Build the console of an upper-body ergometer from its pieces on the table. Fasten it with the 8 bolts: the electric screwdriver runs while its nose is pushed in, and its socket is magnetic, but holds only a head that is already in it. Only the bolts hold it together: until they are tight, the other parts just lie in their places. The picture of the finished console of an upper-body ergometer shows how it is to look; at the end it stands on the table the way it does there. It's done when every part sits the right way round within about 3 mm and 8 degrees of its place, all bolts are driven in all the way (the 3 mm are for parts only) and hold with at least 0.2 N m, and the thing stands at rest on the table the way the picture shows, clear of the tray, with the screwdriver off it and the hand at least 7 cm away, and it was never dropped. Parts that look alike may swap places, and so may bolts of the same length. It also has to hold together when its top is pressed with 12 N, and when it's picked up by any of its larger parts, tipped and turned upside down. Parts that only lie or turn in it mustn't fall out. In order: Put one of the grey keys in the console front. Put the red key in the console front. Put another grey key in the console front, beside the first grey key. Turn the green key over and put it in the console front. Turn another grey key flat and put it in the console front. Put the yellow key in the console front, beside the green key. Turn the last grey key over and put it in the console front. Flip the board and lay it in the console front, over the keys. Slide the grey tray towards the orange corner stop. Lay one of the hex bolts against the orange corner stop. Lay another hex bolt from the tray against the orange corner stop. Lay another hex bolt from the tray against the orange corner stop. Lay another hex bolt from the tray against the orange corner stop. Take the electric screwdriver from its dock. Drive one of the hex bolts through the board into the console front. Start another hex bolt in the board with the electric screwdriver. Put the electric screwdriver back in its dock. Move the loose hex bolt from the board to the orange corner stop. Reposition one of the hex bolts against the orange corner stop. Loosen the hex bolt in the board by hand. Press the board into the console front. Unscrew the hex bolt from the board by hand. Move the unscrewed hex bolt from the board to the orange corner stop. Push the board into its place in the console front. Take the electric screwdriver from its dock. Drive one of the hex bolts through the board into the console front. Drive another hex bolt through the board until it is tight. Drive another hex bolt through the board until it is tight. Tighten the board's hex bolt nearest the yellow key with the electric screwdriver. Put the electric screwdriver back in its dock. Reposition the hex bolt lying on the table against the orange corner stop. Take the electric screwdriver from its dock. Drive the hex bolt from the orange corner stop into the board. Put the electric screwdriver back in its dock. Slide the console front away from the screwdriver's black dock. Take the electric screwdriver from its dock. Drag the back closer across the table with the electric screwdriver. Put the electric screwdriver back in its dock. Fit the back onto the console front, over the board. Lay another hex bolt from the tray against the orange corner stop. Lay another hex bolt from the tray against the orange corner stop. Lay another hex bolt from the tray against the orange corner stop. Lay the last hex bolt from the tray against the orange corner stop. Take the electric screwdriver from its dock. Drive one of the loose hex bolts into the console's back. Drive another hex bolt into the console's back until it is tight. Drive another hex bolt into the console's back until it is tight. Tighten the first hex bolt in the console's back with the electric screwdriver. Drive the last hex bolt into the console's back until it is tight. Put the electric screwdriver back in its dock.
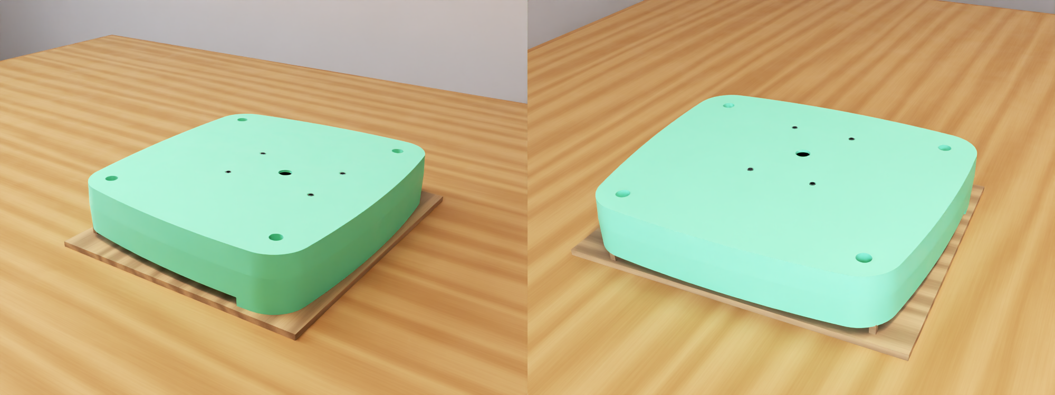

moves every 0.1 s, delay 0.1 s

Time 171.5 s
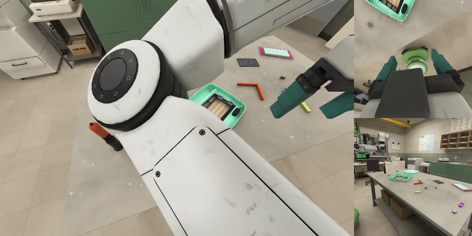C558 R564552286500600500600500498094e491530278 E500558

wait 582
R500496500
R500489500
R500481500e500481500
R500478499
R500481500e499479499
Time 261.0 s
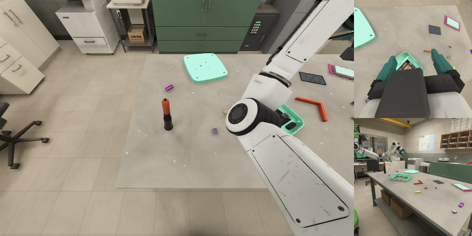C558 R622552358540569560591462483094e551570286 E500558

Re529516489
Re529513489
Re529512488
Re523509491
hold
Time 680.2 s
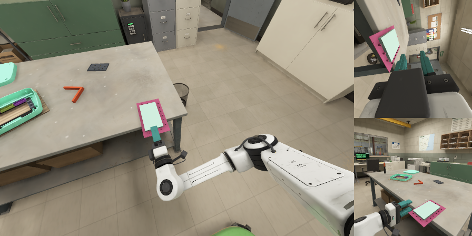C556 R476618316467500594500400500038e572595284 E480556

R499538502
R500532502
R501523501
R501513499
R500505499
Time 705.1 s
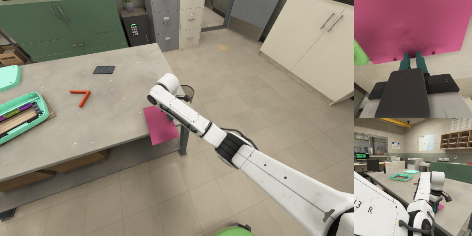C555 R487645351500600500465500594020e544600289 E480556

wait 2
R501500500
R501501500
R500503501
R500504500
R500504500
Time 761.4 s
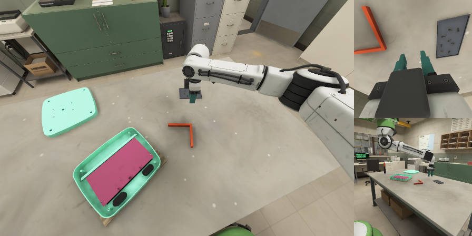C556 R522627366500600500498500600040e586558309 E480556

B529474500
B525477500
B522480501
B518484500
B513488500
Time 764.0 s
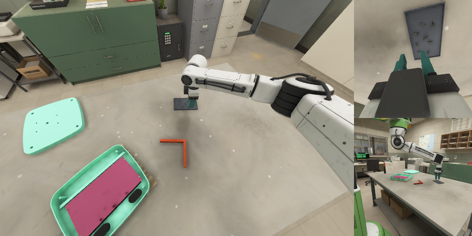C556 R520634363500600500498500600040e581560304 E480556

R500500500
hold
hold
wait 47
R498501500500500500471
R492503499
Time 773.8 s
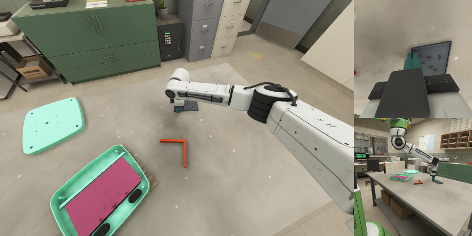C556 R503645358499600501496499600003e568566304 E480556

R510500470
R510500469e522504492
R510500469
R511501467
R511501468
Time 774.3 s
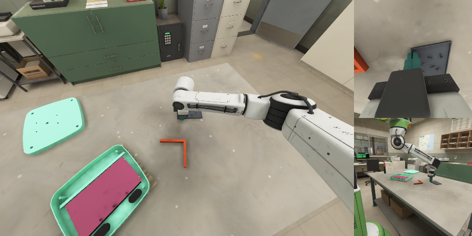C556 R508645343499600501496499600003e582570298 E480556

R511501468
R510501469
R510500471
R509500473e514503492
R507499478
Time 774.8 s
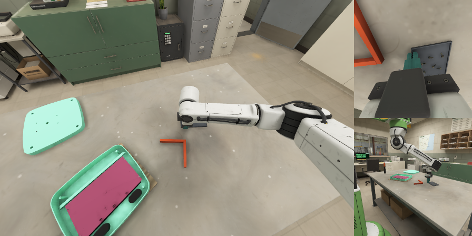C556 R512645330499600501496499600003e589573294 E480556

R504499487
hold
R501500497
hold
R501500498499501500515
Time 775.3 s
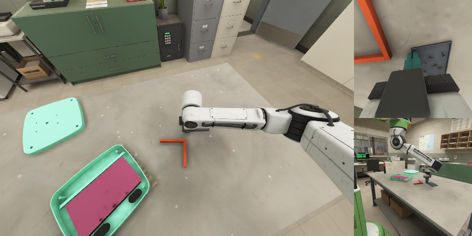C556 R514645325499600500497500600003e592573292 E480556

R501500498499501500508
hold
hold
R500499500
hold
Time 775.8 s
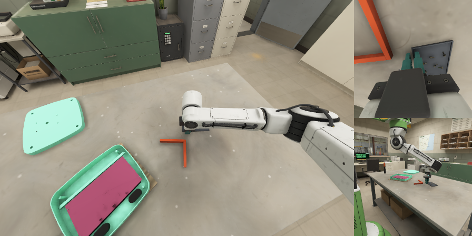C556 R514645325499600500497500600011e593574292 E480556

hold
R500500500
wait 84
R500497500
R501488500500500499500
R503481501501497499519
R508484505501486500500
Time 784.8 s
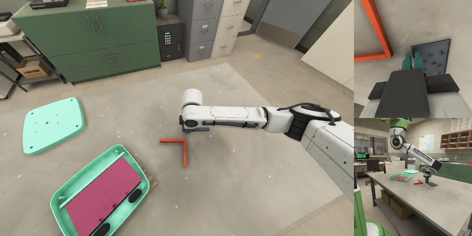C556 R514641325500600500496500600011e593572293 E480556

R514491509500475500500
R516496510499470500500
R516499510500469500500
R516500511500468500500
R516499511500468500500e508479505
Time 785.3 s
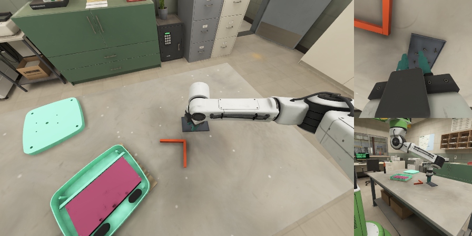C556 R521639329500600500453500588030e598564294 E480556

R516499511500468500500
R516499511500469500500
R516499510500469500500
R516499510500469500500
R515500510500470500500
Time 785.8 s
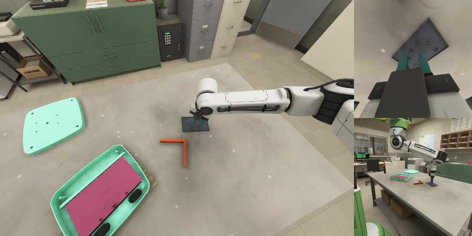C556 R530639335500600500410500544030e602554296 E480556

R513500509500473500500
R510500507500479500500
R507500505500486500500
hold
hold
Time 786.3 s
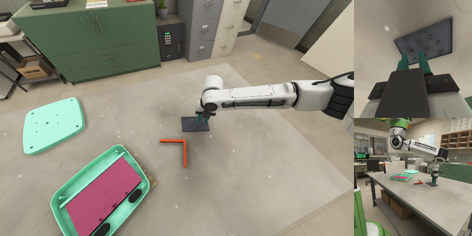C556 R535639339500600500401500513030e604550297 E480556

R500499500
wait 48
R500502500500499500481
R501506500
R501509500500499500500
R500510500500499500500e498503501
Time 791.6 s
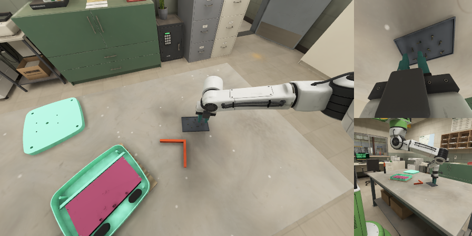C556 R535641339500600500401500512021e604551297 E480556

R500508500
hold
hold
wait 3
R500501500
R499503500
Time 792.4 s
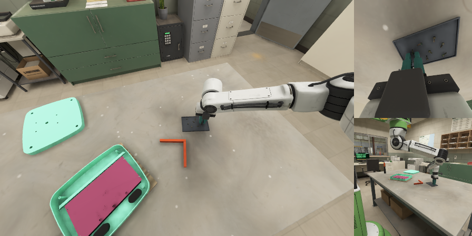C556 R535643339500600500401500511011e603551297 E480556

R499504500
R500503500
R500503500
R500503500
R500503500
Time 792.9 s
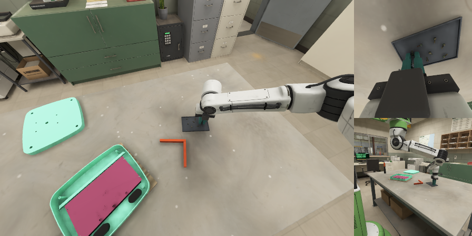C556 R535645339500600500401500511011e602553297 E480556

R500502500
R500500500
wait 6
R500500500500499500489
hold
hold
hold
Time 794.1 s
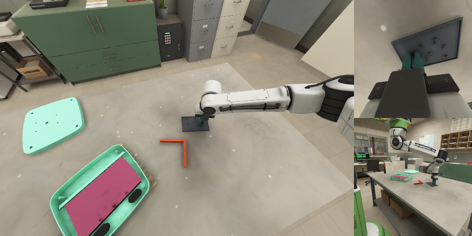C556 R535645339500600500401500510011e602553297 E480556

hold
hold
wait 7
R500498500
R499489499500502500500
R498479497500505500500
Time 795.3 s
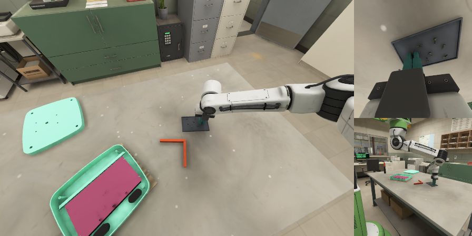C556 R535643339500600500401500511006e602552297 E480556

R494475487500514500500
R490476477500524500500
R487481471500530500500
R486486470500532500500
R487492470500532500500
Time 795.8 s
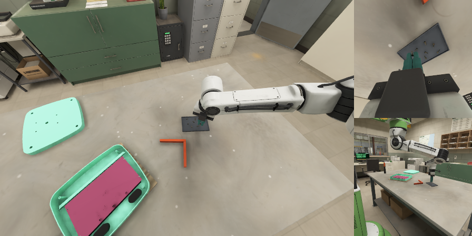C556 R530633328500600501414499550006e606552294 E480556

R488496470500532500500e501515494
R488499470499533500500
R487500471499533500500
R486502471500533500500
R486505470500532500500
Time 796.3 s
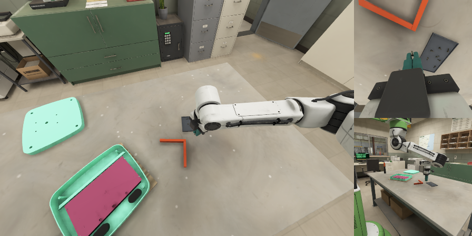C556 R523632312500600500456500590006e605562290 E480556

R487509470500531500500
R489512473500529500500
R491510479500523500500
R494507486500515500500
R497504492500508500500
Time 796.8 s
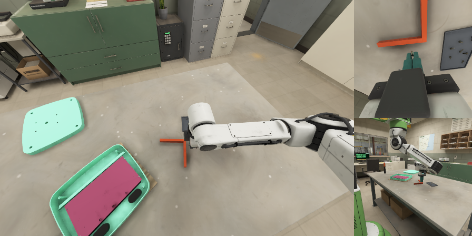C556 R518636301500600501498499600006e602574285 E480556

hold
hold
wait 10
R500501500
R499509501500501500500
R498516501
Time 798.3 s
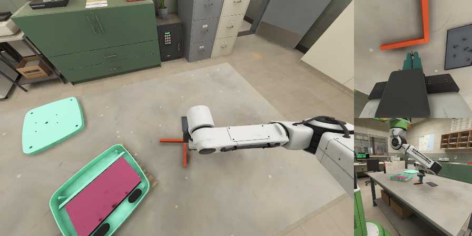C556 R517637300500600500502500600006e602576284 E480556

R497518501499501500500
R498516501
R499509501
hold
hold
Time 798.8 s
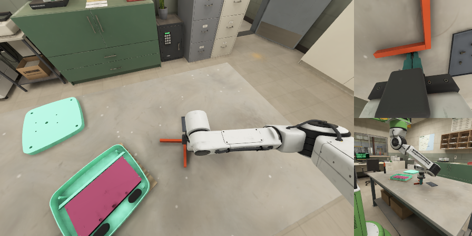C556 R517644301500600499504501600006e600579283 E480556

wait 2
R500501500
R500502500
R500504500
R500504499
R500504499
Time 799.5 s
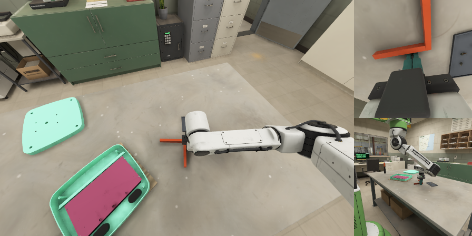C556 R516645301500600500504500600006e600580283 E480556

R500500500
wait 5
R500500499500500500515
R500500499500500500504
hold
hold
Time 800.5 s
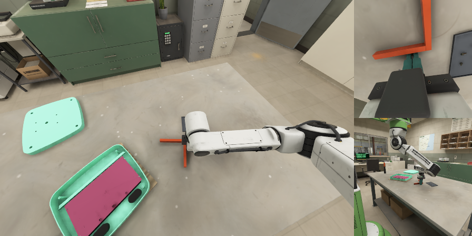C556 R516645300500600500504500600006e600580282 E480556

hold
hold
hold
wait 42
R500499500
R500494500
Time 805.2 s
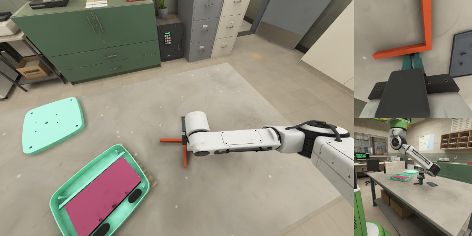C556 R516645300500600500504500600010e600580282 E480556

R500487500500500500520
R500480502500503500500
R500477505500509500500
R500484512500519500500
R499494518500529500500
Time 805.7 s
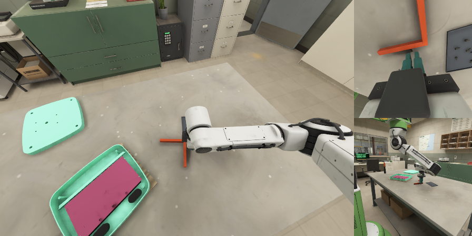C556 R516637302500600500512500599011e600579283 E480556

R499500522500534500500
R499501522500535500500
R499501521500535500500
R498501520500534500500
R499500520500534500500e489508499
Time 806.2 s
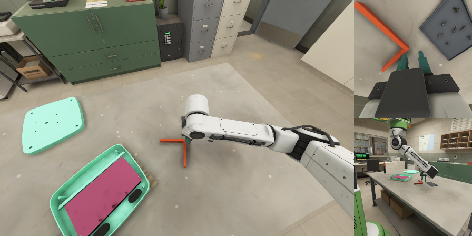C556 R516637313499600499567501574030e594587280 E480556

R500500521501535499500e493497507
R500500521501535499500e493497507
R499500521500534500500
R499500521500534501500
R499501521500534500500e487508499
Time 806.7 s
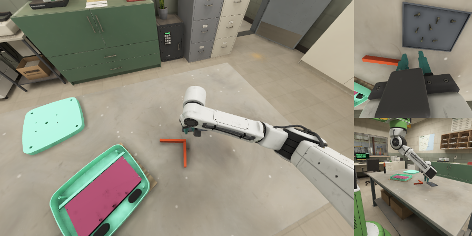C556 R516637324500600499598500521030e589589281 E480556

R500501521501534500500
R499500520501532500500
R499500515500525500500
R499501511500517500500
R500500506501509500500
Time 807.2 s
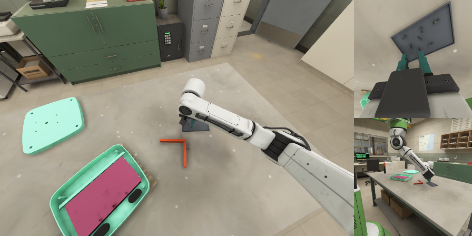C556 R515638334499600499595500468030e582592282 E480556

hold
R500500500500500500500
hold
hold
hold
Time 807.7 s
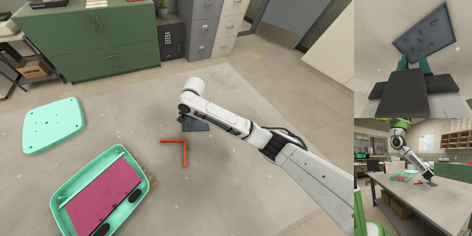C556 R515638335499600500593500463030e581592281 E480556

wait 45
R500501499500500500481e502498501
R500506498
R499510498
R499511497
R499508498
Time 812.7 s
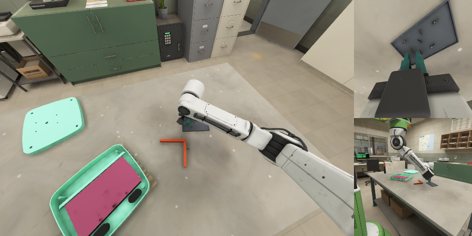C556 R515642334499600500593500463011e582593281 E480556

R499504499
hold
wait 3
R500500500
R501502500
R500504500
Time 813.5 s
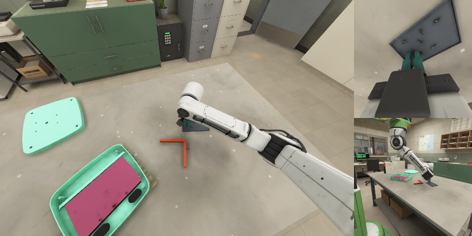C556 R515643334499600500593500463011e581593280 E480556

R500504500
R500503499
R500503500
R500503500
R500503500
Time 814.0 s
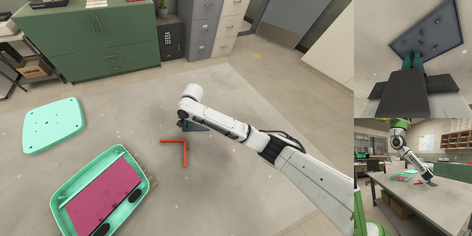C556 R515645334499600500593500463011e581594280 E480556

R500500500
hold
hold
hold
hold
hold
hold
R500500500500500500489
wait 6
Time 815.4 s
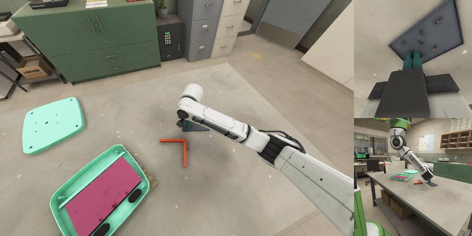C556 R515645334500600500593500463006e581594280 E480556

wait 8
R500498499
R500489498500498500500
R500478497500495500500
R501474490500484500500e514486509
R502478481500473500500e523478512
R503483475500467500500e528472513
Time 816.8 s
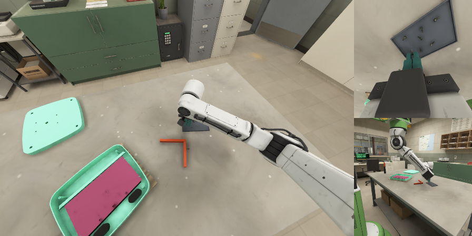C556 R515638332499600500596501473006e583591281 E480556

R503486473499465500500e527470513
R504491473499464500500
R504495473499464500500e517483504
R502498473500464500500
R502498474500465500500
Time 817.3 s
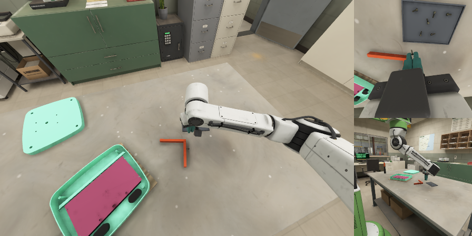C556 R516632318499600500594500534006e596579286 E480556

R502499474499465500500
R503500474499465500500
R503504474500465500500e510485504
R504507475500465500500
R503510476500466500500e506494500
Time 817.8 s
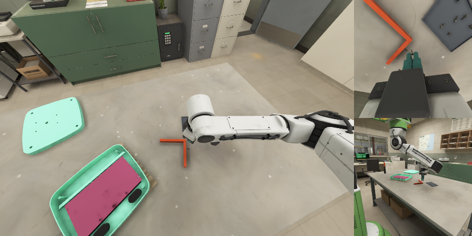C556 R518632303500600500549500587006e602571287 E480556

R502511477500468500500
R501509481500474500500
R501506487500481500500
R500503493500490500500
hold
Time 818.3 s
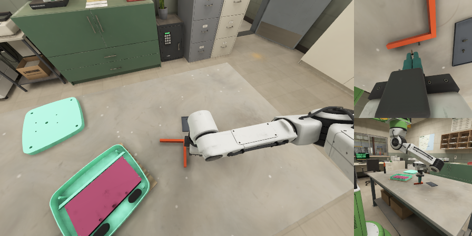C556 R518637294500600500505500600006e604569288 E480556

hold
hold
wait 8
R500500500
R498506499500499500500
R496514499500498500500
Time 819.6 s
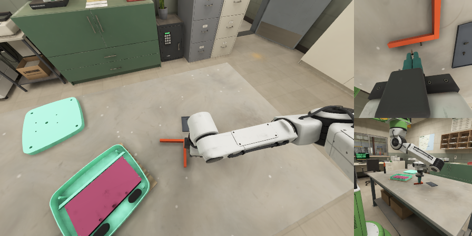C556 R518638294500600500504500600006e603570288 E480556

R496517499
R498516499
R499510499
R500504500
hold
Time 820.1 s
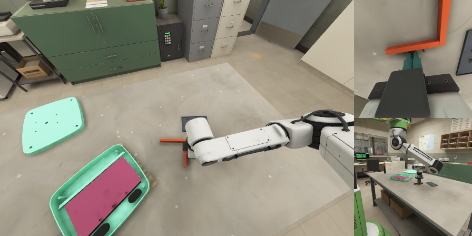C556 R517644293500600500502500600006e602573287 E480556

R500500500
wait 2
R500501500
R500503500
R500504500
R500504500
R500504500
